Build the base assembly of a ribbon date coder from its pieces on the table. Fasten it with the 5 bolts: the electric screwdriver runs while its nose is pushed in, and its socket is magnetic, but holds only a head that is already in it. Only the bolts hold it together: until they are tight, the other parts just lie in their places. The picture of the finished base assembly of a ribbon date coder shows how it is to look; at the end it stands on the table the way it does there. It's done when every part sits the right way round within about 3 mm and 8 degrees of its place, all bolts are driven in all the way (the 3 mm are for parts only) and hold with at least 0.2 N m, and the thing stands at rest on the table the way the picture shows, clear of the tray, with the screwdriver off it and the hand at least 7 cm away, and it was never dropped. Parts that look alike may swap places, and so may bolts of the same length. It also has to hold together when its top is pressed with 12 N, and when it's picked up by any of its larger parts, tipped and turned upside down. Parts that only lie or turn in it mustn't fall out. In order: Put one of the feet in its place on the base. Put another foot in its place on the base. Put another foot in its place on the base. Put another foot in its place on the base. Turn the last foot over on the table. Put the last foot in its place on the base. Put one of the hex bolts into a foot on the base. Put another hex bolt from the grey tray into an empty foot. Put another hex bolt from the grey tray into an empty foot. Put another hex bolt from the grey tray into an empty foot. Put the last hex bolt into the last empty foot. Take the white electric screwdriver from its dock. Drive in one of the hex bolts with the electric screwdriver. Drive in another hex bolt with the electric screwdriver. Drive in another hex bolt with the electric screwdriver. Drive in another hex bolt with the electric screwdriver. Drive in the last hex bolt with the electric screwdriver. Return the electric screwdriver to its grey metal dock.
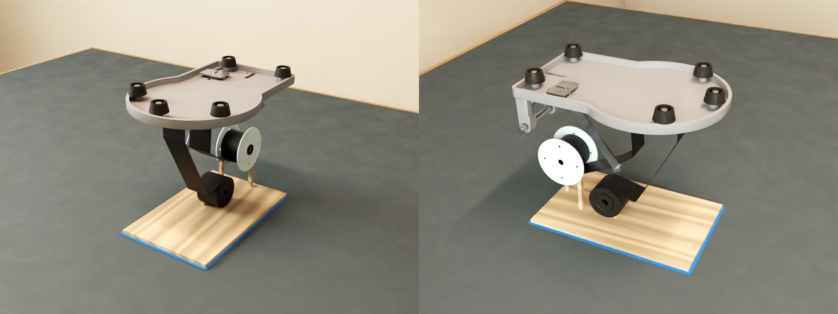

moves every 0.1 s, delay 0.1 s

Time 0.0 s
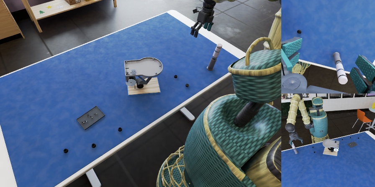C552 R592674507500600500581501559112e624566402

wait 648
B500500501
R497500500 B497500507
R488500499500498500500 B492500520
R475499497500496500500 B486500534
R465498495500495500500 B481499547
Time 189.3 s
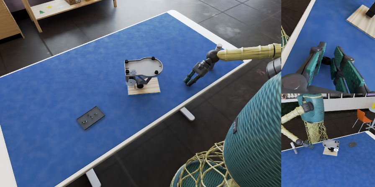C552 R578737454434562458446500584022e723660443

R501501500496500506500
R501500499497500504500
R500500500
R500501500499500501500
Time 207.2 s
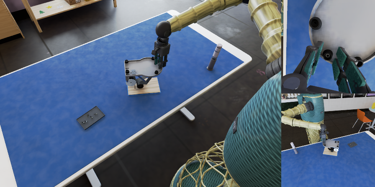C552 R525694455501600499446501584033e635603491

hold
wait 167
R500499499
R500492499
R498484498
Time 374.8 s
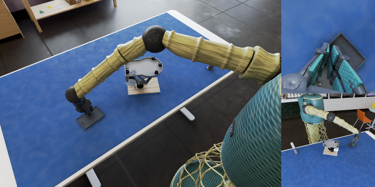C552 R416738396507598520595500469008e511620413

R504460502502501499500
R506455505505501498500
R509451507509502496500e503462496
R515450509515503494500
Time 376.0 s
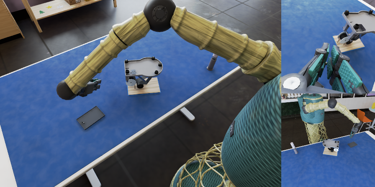C552 R437687409532560573591500460008e512583396

R530482521525504488500e493499467
R531485521525504488500
R532487522524504488500
R534491524520504489500
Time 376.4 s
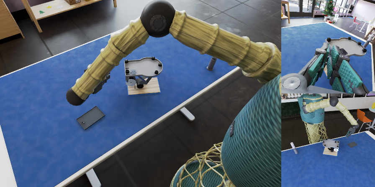C552 R450679419544524587589500455008e510581384

R535494527515503492500e498500491
R535499528509502495500e500494489
R532503526505501498500
R525508521
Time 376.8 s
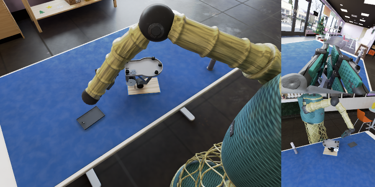C552 R465677430549498587587500451008e509581379

R517512515
R509512508
R504508502
R501505499
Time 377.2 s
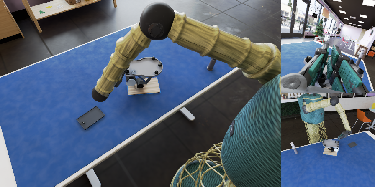C552 R473681437549496587587500451008e509581381

R500504500e499504504
R500503500
R501502500
hold
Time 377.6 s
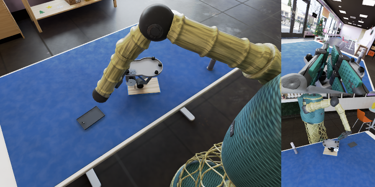C552 R474683437549497587587500451008e509583382

R500500499
hold
hold
hold
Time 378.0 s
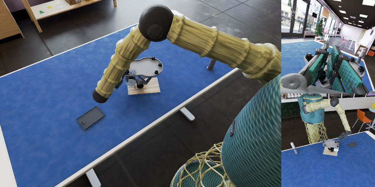C552 R474683437549497587587500451008e508583382

hold
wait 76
R501502500
R501504500
R501505499
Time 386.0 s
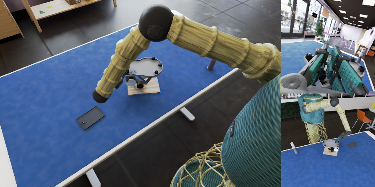C552 R474683437549497587587500451008e508583382

R501506499
R501505500
R501504500
hold
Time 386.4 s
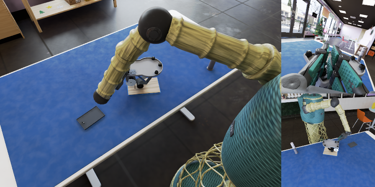C552 R474686437549496587587500451008e508585382

R500502499
R500502499
R500503500
hold
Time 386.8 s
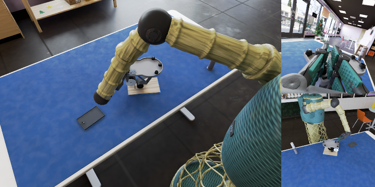C552 R474687437549496587587500451008e507586382

R500500500500500500500
hold
hold
hold
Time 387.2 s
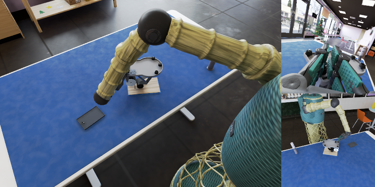C552 R474687437549496587587500451008e507586381

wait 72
R500499500
R500497500
hold
R500498501
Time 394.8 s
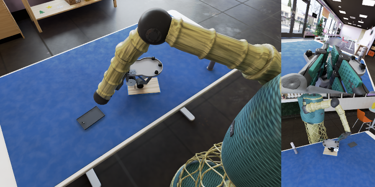C552 R474686437549496587587500451008e508586381

R499500501
R499502501
R500503500
R501502500
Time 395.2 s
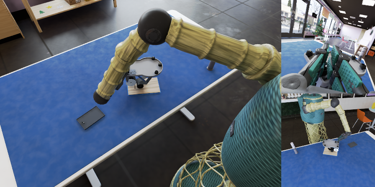C552 R474687437549496587587500451008e507586381

R501502500
R501503500
R500504500
R500500500
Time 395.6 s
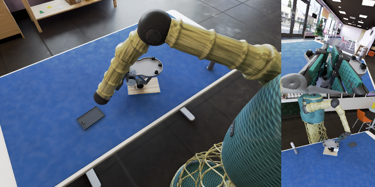C552 R474687437549495587587501451008e507587381

hold
hold
hold
hold
hold
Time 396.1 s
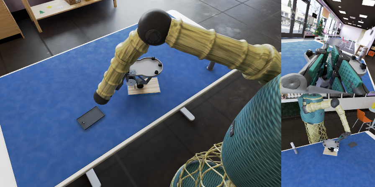C552 R474687437549496587587500451008e507586381

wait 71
R501498500
R500497500
R500497500
R500499499
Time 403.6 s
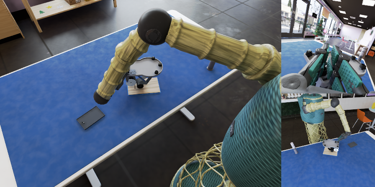C552 R474686437549496587587500451008e507586381

R500501499
R500503500
R500503500
R500502500
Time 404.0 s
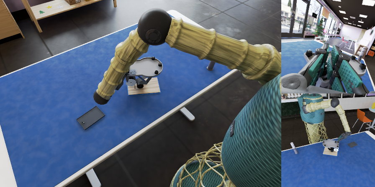C552 R474687437549496587587500451008e507586381

R500503500
R500503500
R500503499
hold
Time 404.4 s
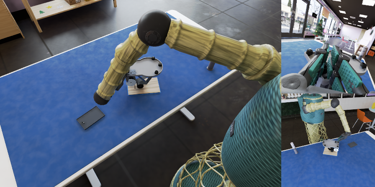C552 R474688437549496587587500451008e507587381

R501501499
hold
R500500500
hold
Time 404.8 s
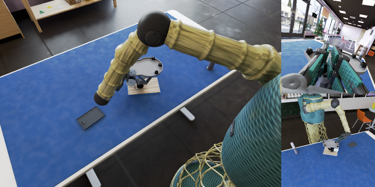C552 R474688437549496587587500451008e507587381

hold
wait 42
R500500499
hold
R500500499
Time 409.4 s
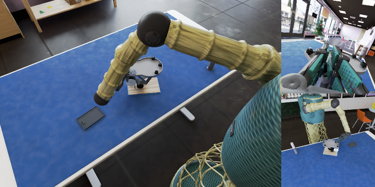C552 R474688437549496587587500451008e507588381

hold
hold
hold
hold
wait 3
